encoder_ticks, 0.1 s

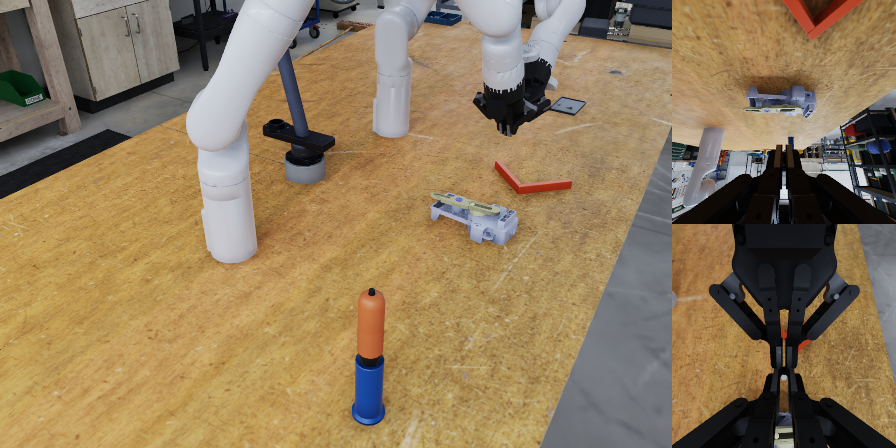R joints 33 33 -8 94 -31 38 -107, 433 121 188, 0 50 -87, 100 1 0, 8. L joints -3 32 11 119 -64 66 -30, 433 161 172, 0 -78 -63, 100 1 0, 3. Camera 752 -1003 692, -46 69 -56, 84 55 -1
2423,2420,1956,3115,1696,2485,835,8,2018,2417,2177,3402,1323,2803,1708,3

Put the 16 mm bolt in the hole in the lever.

2424,2421,1956,3116,1696,2482,834,0,2018,2416,2178,3402,1324,2804,1706,18
